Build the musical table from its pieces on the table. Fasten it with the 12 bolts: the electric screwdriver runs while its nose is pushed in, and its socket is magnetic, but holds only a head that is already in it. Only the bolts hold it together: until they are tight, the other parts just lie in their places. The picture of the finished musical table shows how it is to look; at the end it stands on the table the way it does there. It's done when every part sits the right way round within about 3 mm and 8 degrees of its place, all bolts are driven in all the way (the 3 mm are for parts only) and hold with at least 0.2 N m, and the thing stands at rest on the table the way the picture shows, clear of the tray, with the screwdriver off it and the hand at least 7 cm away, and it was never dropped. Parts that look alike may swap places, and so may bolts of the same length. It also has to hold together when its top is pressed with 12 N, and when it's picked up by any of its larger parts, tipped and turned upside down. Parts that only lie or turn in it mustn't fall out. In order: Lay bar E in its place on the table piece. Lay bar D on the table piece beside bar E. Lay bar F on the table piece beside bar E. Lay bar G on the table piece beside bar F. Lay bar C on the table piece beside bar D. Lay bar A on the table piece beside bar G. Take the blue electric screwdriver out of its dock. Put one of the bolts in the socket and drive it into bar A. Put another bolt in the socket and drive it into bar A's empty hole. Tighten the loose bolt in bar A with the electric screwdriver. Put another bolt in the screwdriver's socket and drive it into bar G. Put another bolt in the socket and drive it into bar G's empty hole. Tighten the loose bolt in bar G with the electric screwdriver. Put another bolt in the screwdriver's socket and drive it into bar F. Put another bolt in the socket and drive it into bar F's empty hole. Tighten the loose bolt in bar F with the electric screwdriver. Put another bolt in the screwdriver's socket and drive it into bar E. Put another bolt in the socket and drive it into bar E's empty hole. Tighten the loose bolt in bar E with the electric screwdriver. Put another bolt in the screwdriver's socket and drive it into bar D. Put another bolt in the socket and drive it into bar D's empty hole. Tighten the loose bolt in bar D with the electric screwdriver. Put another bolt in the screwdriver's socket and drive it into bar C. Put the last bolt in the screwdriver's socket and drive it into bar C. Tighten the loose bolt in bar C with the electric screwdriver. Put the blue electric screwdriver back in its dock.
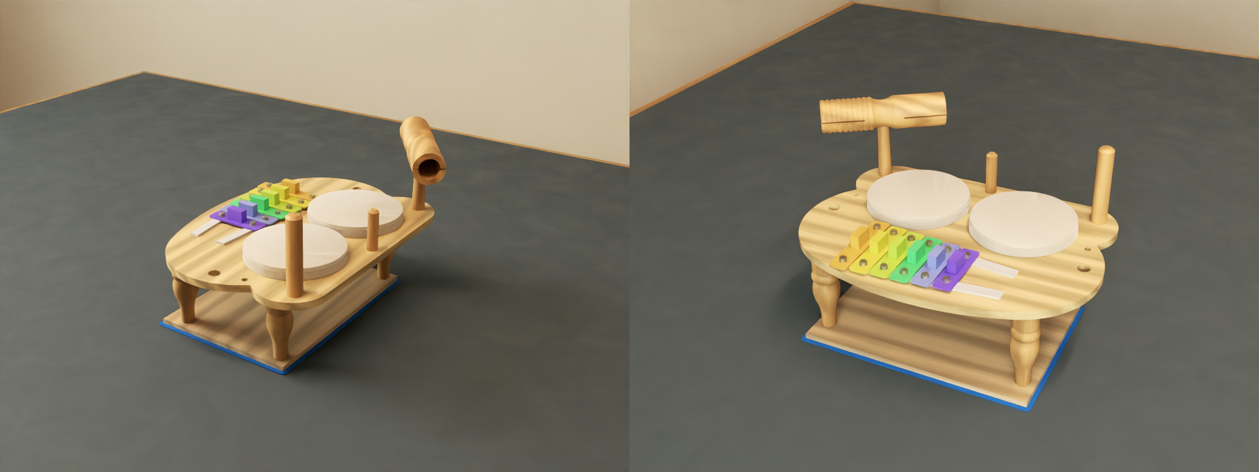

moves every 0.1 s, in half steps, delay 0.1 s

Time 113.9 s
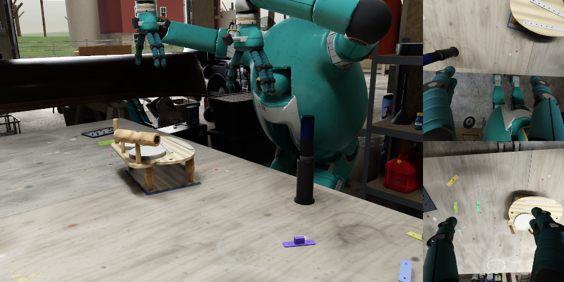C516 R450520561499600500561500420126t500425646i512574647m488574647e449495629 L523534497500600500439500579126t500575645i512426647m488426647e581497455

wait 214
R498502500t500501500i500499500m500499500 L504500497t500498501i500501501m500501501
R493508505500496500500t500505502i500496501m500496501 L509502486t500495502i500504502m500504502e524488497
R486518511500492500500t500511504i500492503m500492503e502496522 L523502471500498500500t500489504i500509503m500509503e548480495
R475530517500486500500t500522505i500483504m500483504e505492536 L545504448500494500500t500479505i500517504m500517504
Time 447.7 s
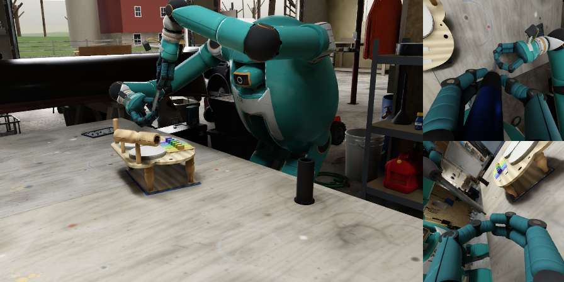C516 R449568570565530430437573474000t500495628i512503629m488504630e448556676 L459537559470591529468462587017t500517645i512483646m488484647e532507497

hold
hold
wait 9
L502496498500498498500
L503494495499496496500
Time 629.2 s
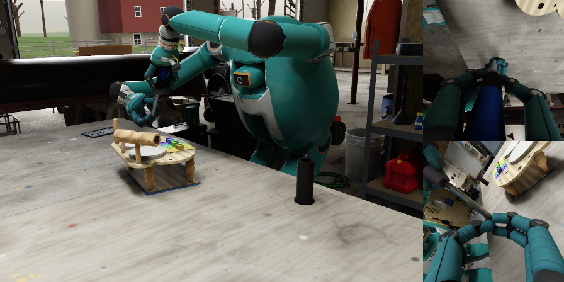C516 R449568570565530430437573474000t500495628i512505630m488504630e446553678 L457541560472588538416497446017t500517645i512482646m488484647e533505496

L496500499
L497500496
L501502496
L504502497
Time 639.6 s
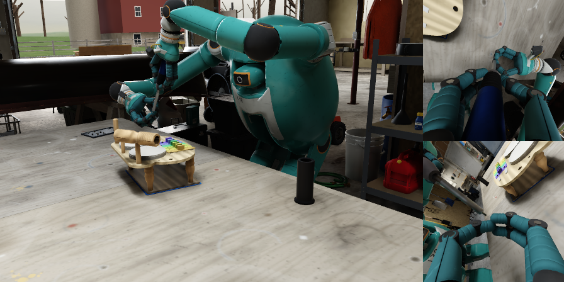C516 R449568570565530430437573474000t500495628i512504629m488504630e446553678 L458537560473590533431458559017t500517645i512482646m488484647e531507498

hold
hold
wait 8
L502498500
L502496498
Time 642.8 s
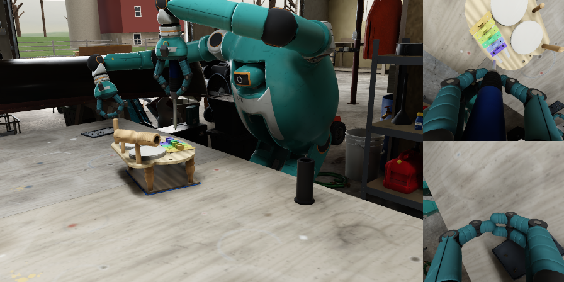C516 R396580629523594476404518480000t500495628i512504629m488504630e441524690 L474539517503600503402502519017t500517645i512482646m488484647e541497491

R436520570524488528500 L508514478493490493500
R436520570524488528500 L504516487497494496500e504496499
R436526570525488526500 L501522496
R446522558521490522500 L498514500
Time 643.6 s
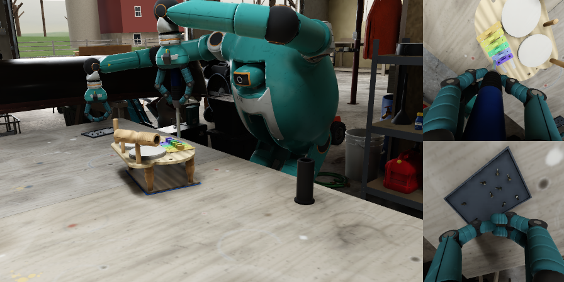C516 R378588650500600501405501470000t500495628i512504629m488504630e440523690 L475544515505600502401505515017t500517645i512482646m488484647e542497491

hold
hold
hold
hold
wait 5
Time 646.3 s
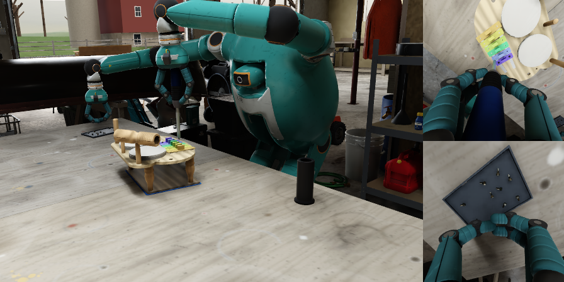C516 R378589649500600501404500470000t500495628i512504629m488504630e440523690 L475544515505600502401505515017t500517645i512482646m488484647e542497491

hold
hold
hold
hold
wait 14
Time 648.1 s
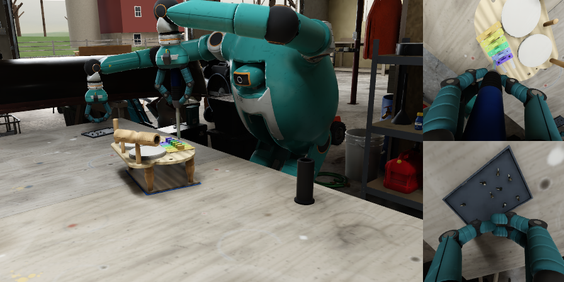C516 R378589649500600501404500470000t500495628i512504629m488504630e440523690 L475544515505600502401505515017t500517645i512482646m488484647e542497491

hold
hold
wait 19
L500500498
L498502492
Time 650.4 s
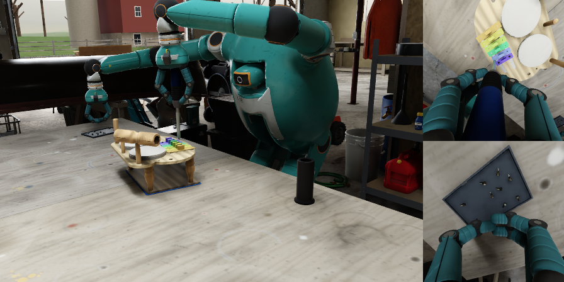C516 R378589649500600501404500470000t500495628i512504629m488504630e440523690 L474544515505600502401505515017t500517645i512482646m488484647e542497491

L498502490
L499502494
L500502498
L500502498
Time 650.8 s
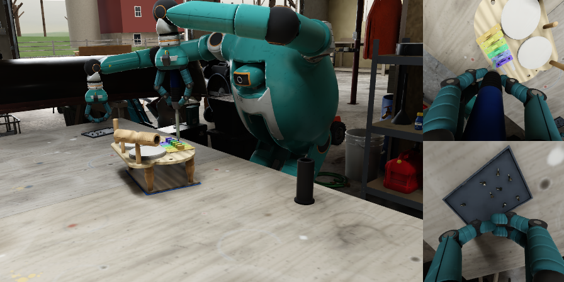C516 R378589649500600501404500470000t500495628i512504629m488504630e440523690 L474545514505600502401505515017t500517645i512482646m488484647e542497491

L500502498
L502502500
L502502502
L502502502
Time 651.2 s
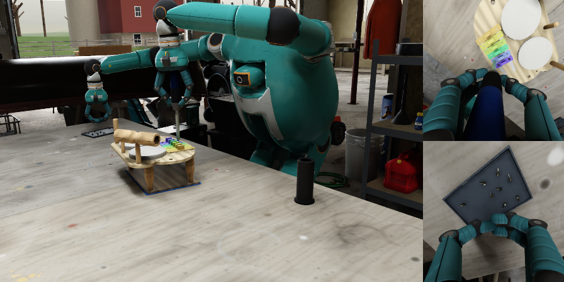C516 R378589649500600501404500470000t500495628i512504629m488504630e440523690 L474546514505600502401505515017t500518645i512482646m488484647e542498491

L500502502
L498500502
L496502503
L498502500
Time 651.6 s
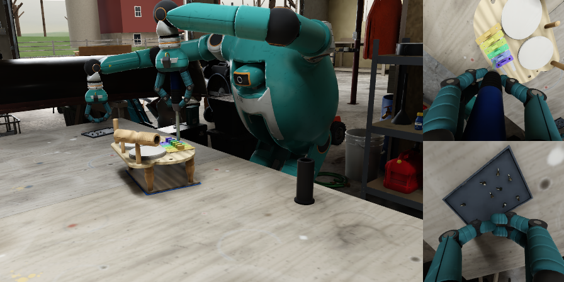C516 R378589649500600501404500470000t500495628i512504629m488504630e440523690 L474546514505600502401505515017t500517645i512482646m488484647e542498491

L500502498
L501502496
hold
L504502497
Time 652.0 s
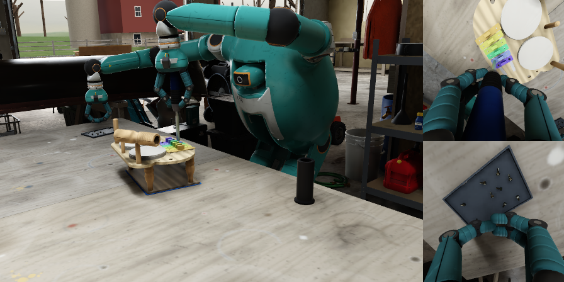C516 R378589650500600501404500470000t500495628i512504629m488504630e440523690 L474546514505600502401505515017t500517645i512482646m488484647e542498491

L504502501
R500500500 L503502504
L501500504
L498500502
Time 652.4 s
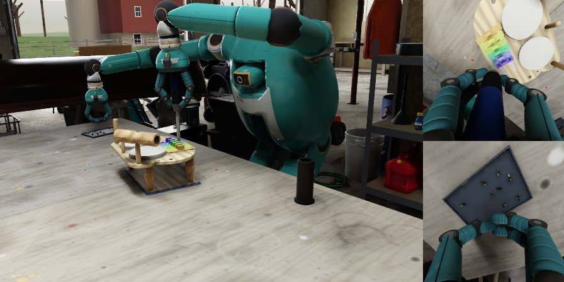C516 R378589650500600501404500470000t500495628i512504629m488504630e440523690 L475546514505600502401505515017t500517645i512482646m488484647e542498490

L496500503
L496500503
L496500501
L496502499
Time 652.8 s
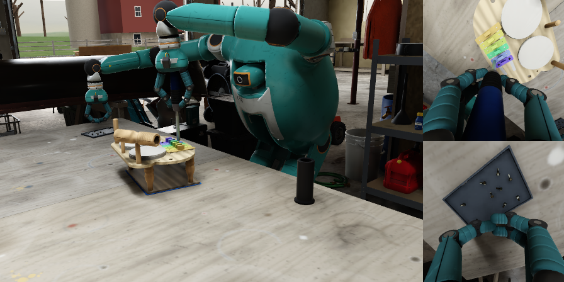C516 R378589650500600501404500470000t500495628i512504629m488504630e440523690 L474546514505600502401505515017t500517645i512482646m488484647e542498491

L497500496
L501500496
hold
L504500499
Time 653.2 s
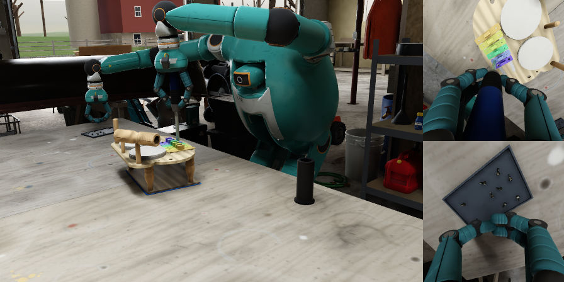C516 R378589650500600501404500470000t500495628i512504629m488504630e440523690 L474546514505600502401505515017t500518645i512482646m488484647e542498491

L504500501
L503502504
L501502504
L499502504
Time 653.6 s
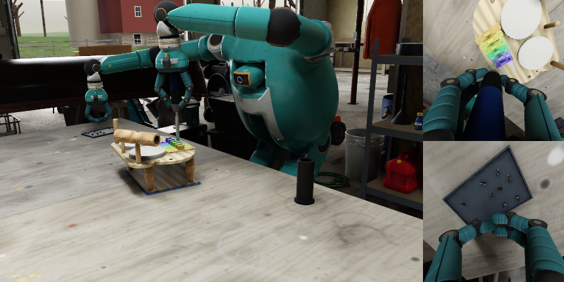C516 R378589650500600501404500470000t500495628i512504629m488504630e440522690 L474546514504600501401504515017t500518645i512482646m488484647e542498491

L496502503
L496500499
L497500496
L499500496
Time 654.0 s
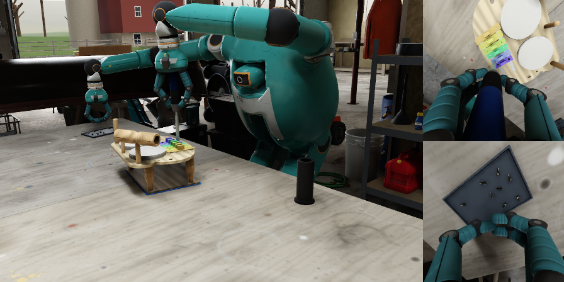C516 R378589650500600501404500470000t500495628i512504629m488504630e440523690 L474546514505600502401505515017t500517645i512482646m488484647e541498491

L502502498
L502500500
L502500502
hold
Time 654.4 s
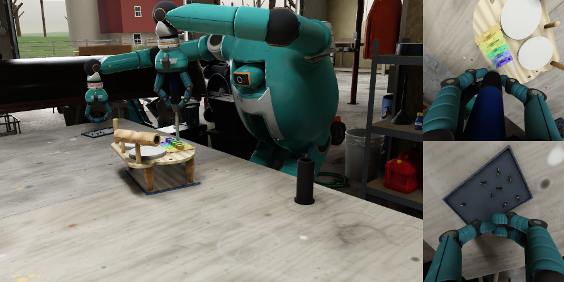C516 R378589650500600501404500470000t500495628i512504629m488504630e440523690 L474546514505600502401505515017t500518645i512482646m488484647e542498491

hold
hold
hold
Le492540500
hold
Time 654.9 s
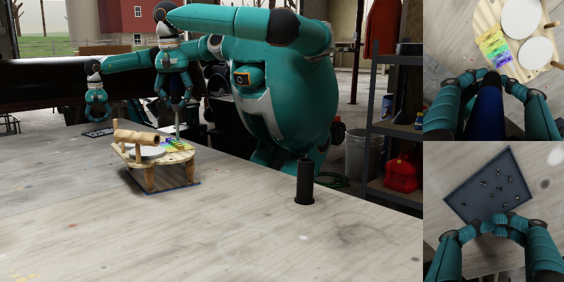C516 R378589650500600501404500470000t500495628i512504629m488504630e440523690 L474547514505600502401504515017t500518645i512482646m488484647e541502491

hold
hold
hold
hold
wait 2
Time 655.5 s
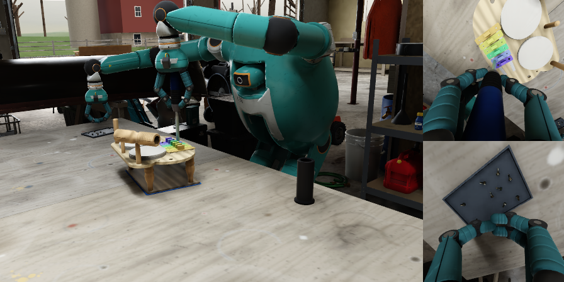C516 R378589650500600501404500470000t500495628i512504629m488504630e440523690 L474546514505600502401504515017t500518645i512482646m488484647e541503491

hold
hold
hold
hold
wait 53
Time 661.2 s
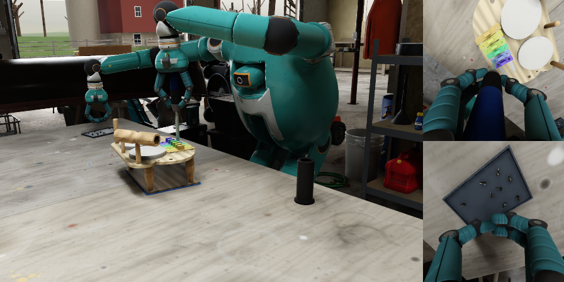C516 R378589650500600501404500470000t500495628i512504629m488504630e440523690 L474546514505600502401504515017t500518645i512482646m488484647e541503491

hold
hold
hold
hold
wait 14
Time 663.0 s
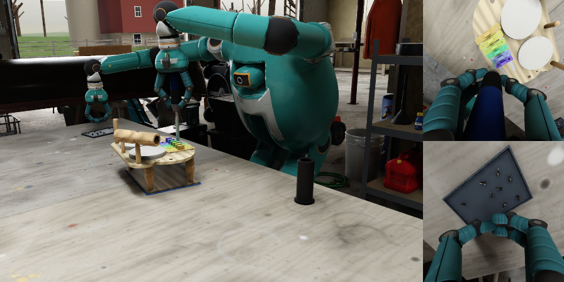C516 R378589650500600501404500470000t500495628i512504629m488504630e440523690 L474546514505600502401504515017t500518645i512482646m488484647e541503491

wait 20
R501502496500498500500 L500502500
R504508487500494500500 L500504500e500494502
R505514475500490500500 L498506500
R506520460500486500500 L498510498e500490500
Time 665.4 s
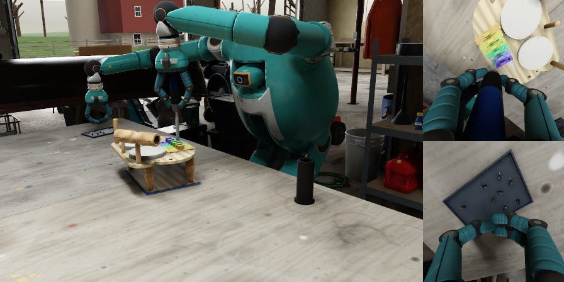C516 R379590647500600500406500466000t500495628i512504629m488504630e440523689 L474547514505600501401504515017t500517645i512482646m488484647e541502491

R509528453500484500500 L498512498
R506524456500484500500 L500508498
R502520467500488500500 L500508498m500518492
R503520483500494500500
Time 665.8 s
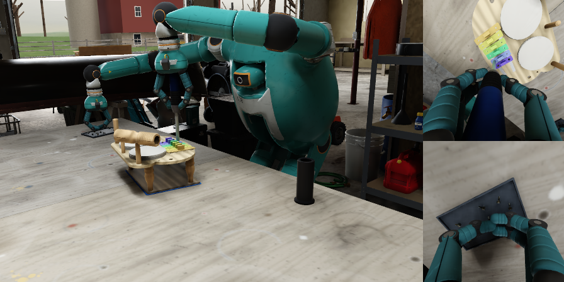C516 R380596637500600501410500456000t500495628i512504629m488504630e438528683 L474547514505600502401505515017t500517645i512482646m488484647e541501491

R501514496
R500510500 L500508500
R501504504
R504502507
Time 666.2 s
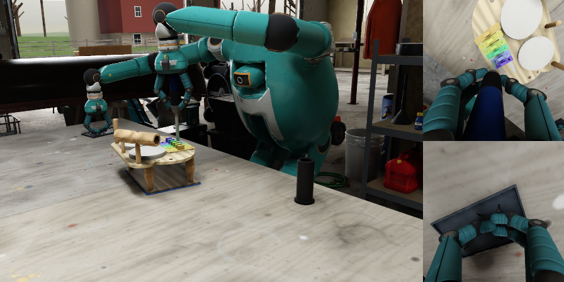C516 R381598638500600500410500455000t500495628i512504629m488504630e438529683 L474548514505600502401505515017t500517645i512482646m488484647e541501491

R506498511 L502508500
R507498517
R508498521 L500508498
R510500520500498500500
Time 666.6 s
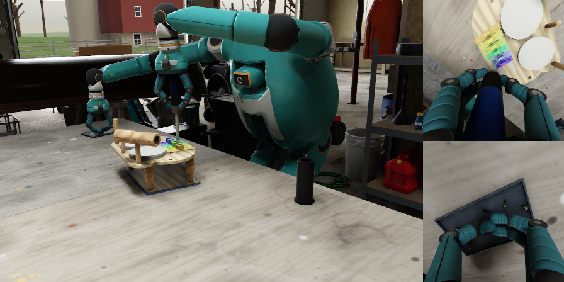C516 R383598642500600500411500455000t500495628i512504629m488504630e440528687 L474548514505600502401505515017t500517645i512482646m488484647e541501491

R510500518 L500508500
R508500519
R507496515 L502506500
R504490509 L502502502
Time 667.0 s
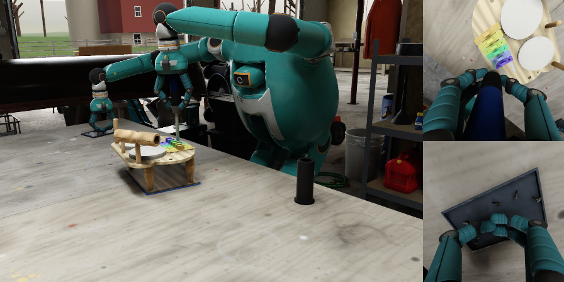C516 R384597645499600500411500455000t500495628i512504629m488504630e441526691 L474548514505600502401505515017t500517645i512482646m488484647e541502491

R500484510 L502500502
R493480518 L502498500
R487476529 L502498500
R485474540
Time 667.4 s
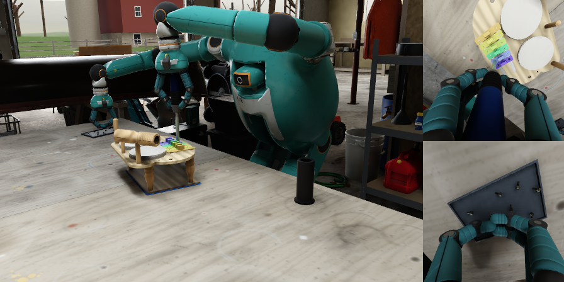C516 R383592650500600500411500455000t500495628i512504629m488504630e442523693 L474547514505600502401504515017t500518645i512482646m488485647e541501490

R486476544 L500498500
R489482535
R492490522
R496496509
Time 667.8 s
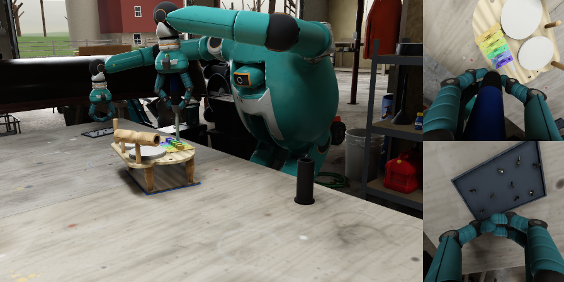C516 R380589657500600500411500455000t500495628i512504629m488504630e443519696 L474547514505600502401504515017t500518645i512482646m488484647e541501491

hold
hold
hold
hold
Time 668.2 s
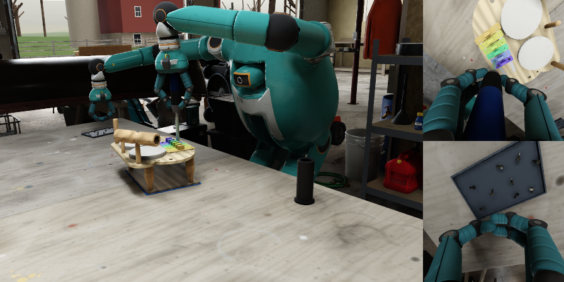C516 R380589657500600500411500455000t500495628i512504629m488504630e443519696 L474547514505600502401504515017t500518645i512482646m488484647e541501491

hold
hold
hold
hold
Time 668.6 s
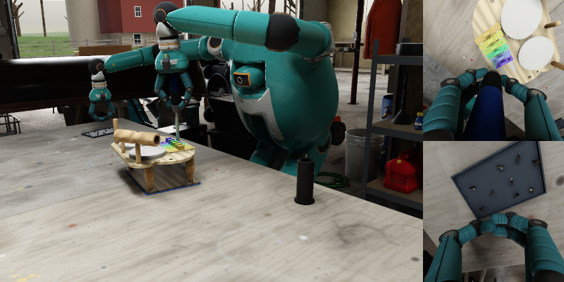C516 R380589657500600500411500455000t500495628i512504629m488504630e443519696 L474547514505600502401504515017t500518645i512482646m488484647e541501491

hold
hold
hold
hold
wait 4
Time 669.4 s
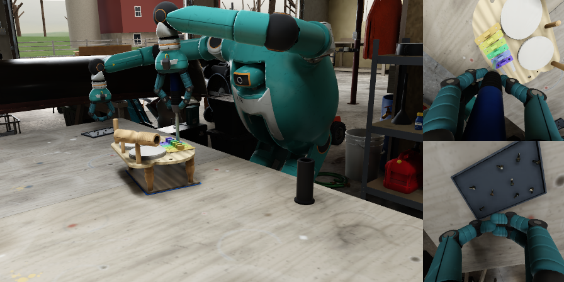C516 R380589657500600500411500455000t500495628i512504629m488504630e443519696 L474547514505600502401504515017t500518645i512482646m488484647e541501491

hold
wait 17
Lm500517493
hold
hold
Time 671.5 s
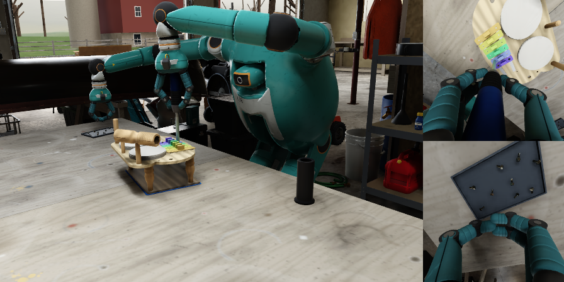C516 R380589657500600500411500455000t500495628i512504629m488504630e443519696 L474547514505600502401504515017t500518645i512482646m488484647e541501491

hold
hold
hold
hold
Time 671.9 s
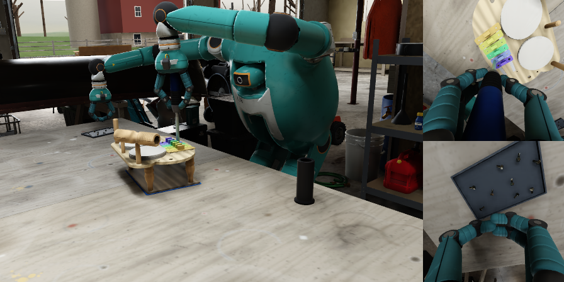C516 R380589657500600500411500455000t500495628i512504629m488504630e443519696 L474547514505600502401504515017t500518645i512482646m488484647e541501491

hold
hold
hold
hold
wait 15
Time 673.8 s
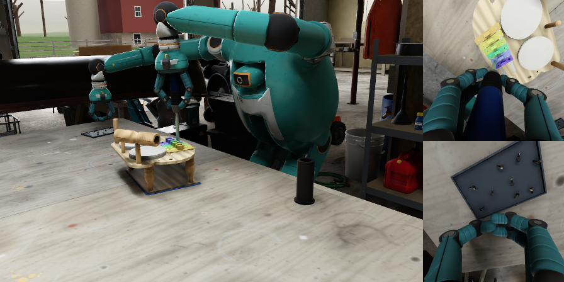C516 R380589657500600500411500455000t500495628i512504629m488504630e443519696 L474547514505600502401504515017t500518645i512482646m488484647e541501491

hold
hold
hold
hold
hold
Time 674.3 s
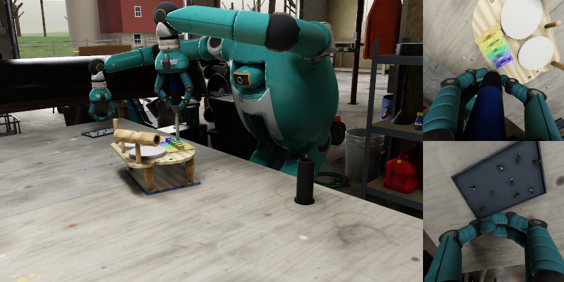C516 R380589657500600500411500455000t500495628i512504629m488504630e443519696 L474547514505600502401504515017t500518645i512482646m488484647e541501491

hold
hold
hold
hold
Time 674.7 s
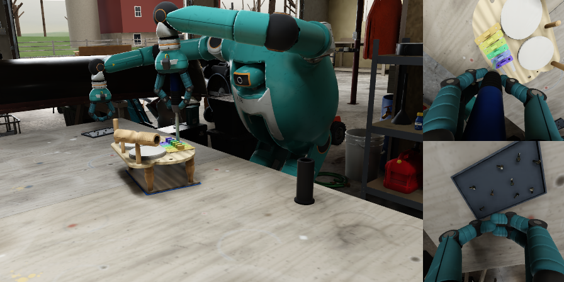C516 R380589657500600500411500455000t500495628i512504629m488504630e443519696 L474547514505600502401504515017t500518645i512482646m488484647e541501491

hold
hold
hold
hold
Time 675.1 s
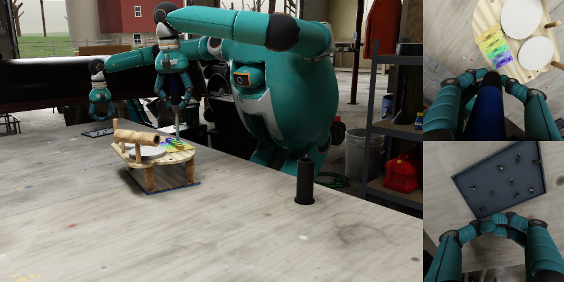C516 R380589657500600500411500455000t500495628i512504629m488504630e443519696 L474547514505600502401504515017t500518645i512482646m488484647e541501491

R500500500500504500500
R500498500500516500500
R500494500500530500500
R500490500500556500500
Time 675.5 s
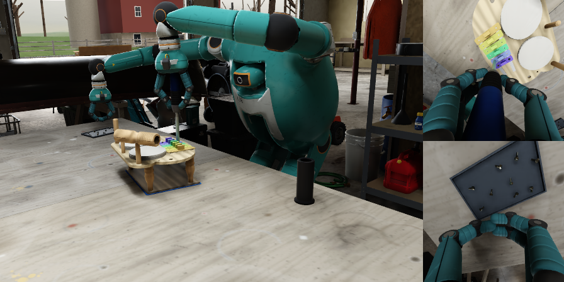C516 R380589657500600501407500462000t500495628i512504629m488504630e443519696 L474547514505600502401504515017t500518645i512482646m488484647e541501491

R499488496500578500500
R500492492500588500500
R502496487500592500500
R501498484500594500500
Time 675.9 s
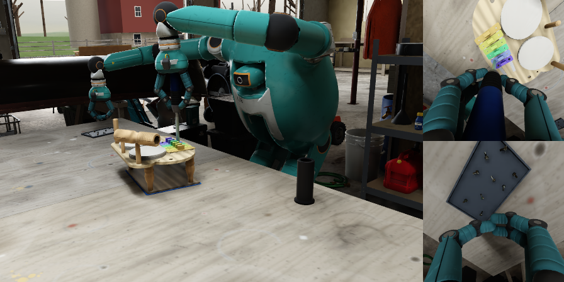C516 R380587655500600501402500520000t500495628i512504629m488504630e443519695 L474547514505600502401504515017t500518645i512482646m488484647e541501491

R500498482500594500500
R500498482500594500500
R501498484500594500500
R501500484500594500500
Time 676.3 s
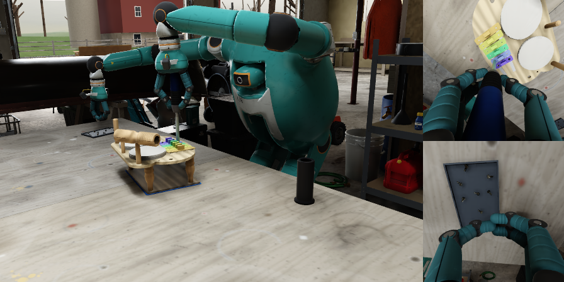C516 R380586651500600500446500584000t500495628i512504629m488504630e441520693 L474547514505600502401504515017t500518645i512482646m488484647e541501491

R501500484500594500500
R501502484500594500500
R502502481500594500500
R502500481500594500500
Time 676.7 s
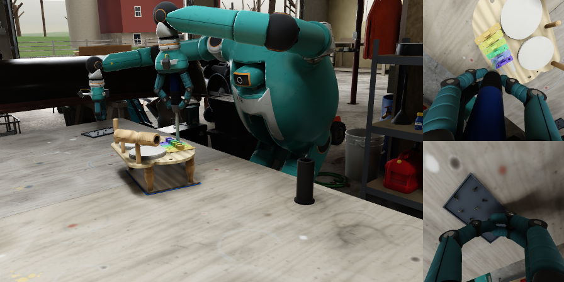C516 R380587648500600500505500600000t500495628i512504629m488504630e441522691 L474547514505600502401504515017t500518645i512482646m488484647e541501491

R500498482500594500500
R501498484500594500500
R501500484500594500500
R501500484500594500500
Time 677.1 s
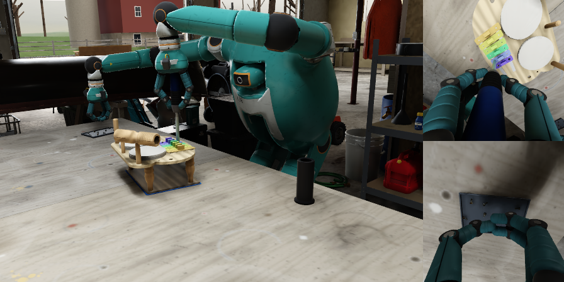C516 R381586644500600500569500572000t500495628i512504629m488504630e440523689 L474547514505600502401504515017t500518645i512482646m488484647e541501491

R501500484500594500500
R501502485500594500500
R502504487500592500500
R501510494500590500500
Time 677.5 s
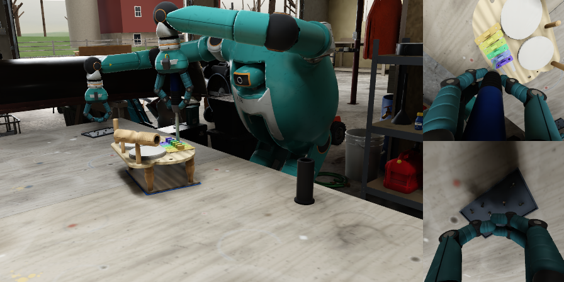C516 R381587640500600500600500509000t500495628i512504629m488504630e439525687 L474547514505600502401504515017t500518645i512482646m488484647e541501491

R502512498500582500500
R502510500500562500500
R500506502500538500500
R500504502500518500500
